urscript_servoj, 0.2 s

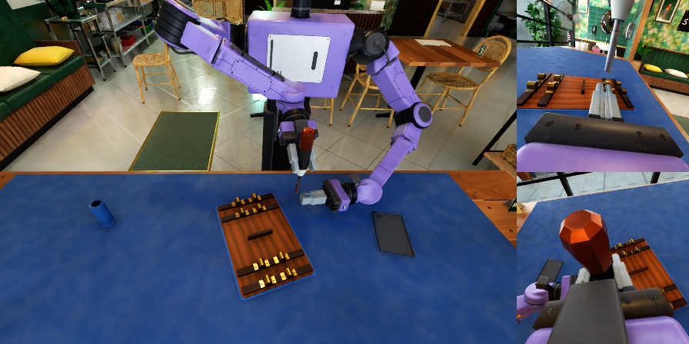R joints 113 18 60 121 11 79 -91, 513 28 228, 82 22 -53, 26 -97 0, 35. L joints 28 45 120 88 151 47 -134, 496 53 85, 26 -97 0, -97 -26 -1, 3. Torso joints 752. Base. Camera 989 -58 634, -74 -5 -68, -9 100 2
servoj([1.9692, 0.3132, 1.0401, 2.1071, 0.1989, 1.3705, -1.5808]) # right
rq_move(160) # right
servoj([0.4827, 0.7786, 2.0864, 1.5324, 2.6407, 0.8198, -2.3335]) # left
rq_move(248) # left
set_torso([0.752])
set_base([0.000, 0.000, 0.0000])

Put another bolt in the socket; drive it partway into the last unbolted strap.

servoj([1.9698, 0.3127, 1.0402, 2.1085, 0.1977, 1.3723, -1.5804]) # right
rq_move(184) # right
servoj([0.4845, 0.7218, 2.0994, 1.5164, 2.5960, 0.7825, -2.2862]) # left
rq_move(240) # left
set_base([0.000, 0.000, -0.0001])
